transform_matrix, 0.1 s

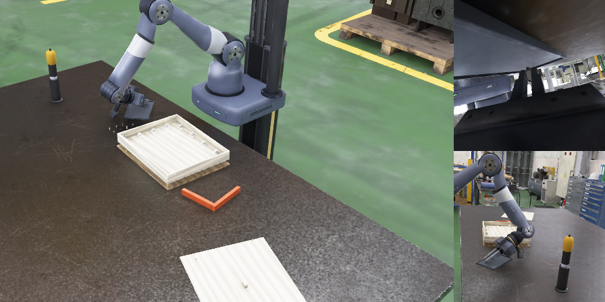R 354 -157 21, -80 -26 -53, 31 -95 0, 11. Base. Camera 1513 1477 1062, -60 -59 -54, -73 68 5
matrix: 0.507 0.308 -0.805 0.354 0.165 -0.951 -0.260 -0.157 -0.846 -0.001 -0.533 0.021; gripper: 0.011
base: 0.000 0.000 0.000

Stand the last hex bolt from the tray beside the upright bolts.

matrix: 0.509 0.308 -0.804 0.354 0.165 -0.951 -0.260 -0.157 -0.845 0.000 -0.535 0.018
